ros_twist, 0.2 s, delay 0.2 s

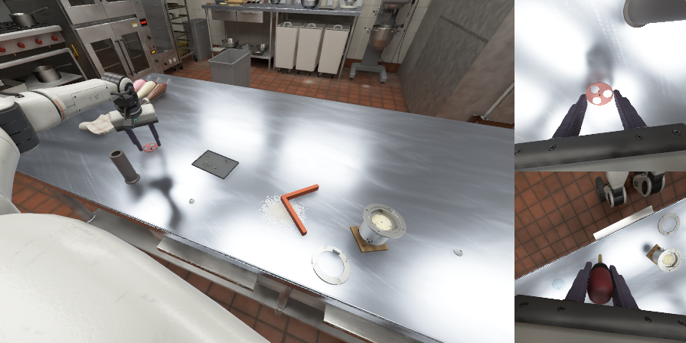R 398 -332 264, 0 0 -100, 42 91 0, 36. L 464 714 28, 14 22 -97, -85 53 0, 55. Base. Head 30 45. Camera 141 41 497, 61 35 -71, 50 -87 0

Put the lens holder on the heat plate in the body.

right_twist: {linear: {x: 0.000, y: 0.000, z: 0.000}, angular: {x: 0.00, y: 0.00, z: 0.00}}
right_gripper: {position: 0.026}
left_twist: {linear: {x: 0.005, y: -0.161, z: 0.102}, angular: {x: -0.17, y: -0.07, z: 0.62}}
left_gripper: {position: 0.053}
cmd_vel: {linear: {x: 0.000, y: 0.000}, angular: {z: 0.00}}
head: {pan: 0.00, tilt: 0.00}
